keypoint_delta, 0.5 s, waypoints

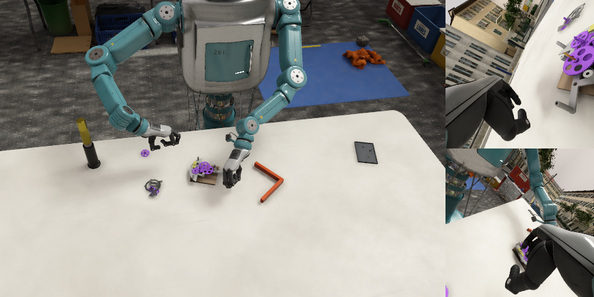R -169 1030 978, 18 98 -2, 97 -17 19, 26, tips 16 19 107, 16 75 107, 6 43 74. L 80 1073 836, 11 89 -45, 52 33 79, 4, tips 18 -33 106, 18 -61 108, 7 -43 74. Base. Camera 1876, 3 72 69, 100 -4 0

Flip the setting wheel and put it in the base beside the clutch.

R445524506462496547474508521t500500500i500500500m500500499 L500500500503501503498498496t500500500i500500500m499500499 B500500500
